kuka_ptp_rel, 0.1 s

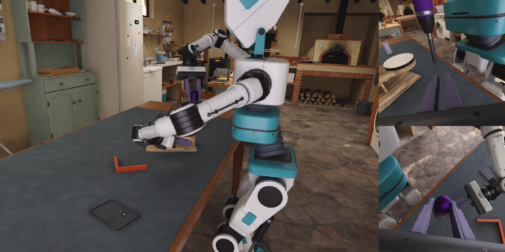R joints 125 19 -110 106 -28 51 122, 307 93 1060, -29 53 -80, 87 49 0, 35. L joints 66 57 -94 92 149 -77 71, 322 131 878, -49 -80 -35, -85 52 1, 13. Torso joints 341. Base. Camera -5 1240 1311, 27 -92 -29, -96 -29 4

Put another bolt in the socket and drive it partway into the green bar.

R: PTP_REL {A1 0.44, A2 2.68, A3 -0.43, A4 -0.73, A5 0.05, A6 2.42, A7 -0.80}
R: GRIP(25.0)
L: PTP_REL {A1 4.35, A2 0.88, A3 0.49, A4 3.94, A5 -3.11, A6 2.10, A7 7.16}
